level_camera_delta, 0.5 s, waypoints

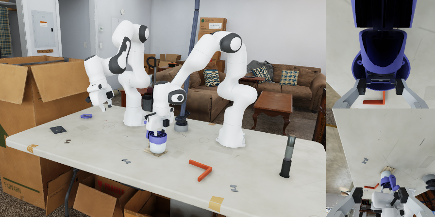R -296 407 1351, 30 95 -6, 22 0 97, 62. L 3 533 1328, 0 100 0, 62 0 79, 49. Camera 662, 1 28 96, 100 -4 0

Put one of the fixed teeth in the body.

R500500500500500499500 L500508500501500499489
